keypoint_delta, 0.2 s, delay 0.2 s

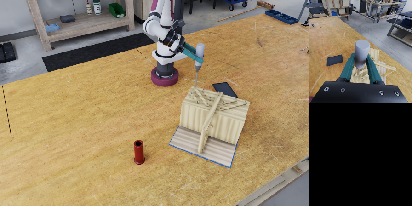R 201 533 882, 86 48 -17, -19 0 -98, 33. Camera 880, 1 67 74, 100 -1 0

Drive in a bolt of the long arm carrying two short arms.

R513497517493503469506503534
